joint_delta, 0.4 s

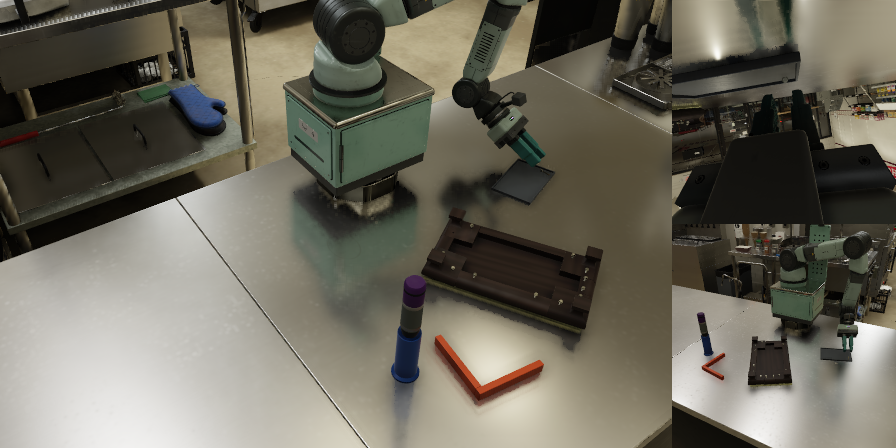R joints -76 68 6 123 -124 68 6, 216 365 39, 78 30 -54, -36 93 0, 19. Camera 972 -709 882, -63 42 -65, 56 83 0

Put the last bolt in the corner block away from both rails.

R511514496456521480477492
